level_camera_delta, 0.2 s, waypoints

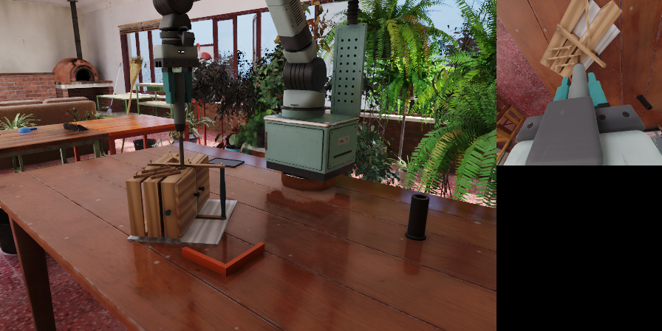R -171 72 880, 0 100 0, 76 0 65, 35. Camera 1165, 0 27 96, 100 1 0

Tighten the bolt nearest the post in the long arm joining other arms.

R500503500501499500465
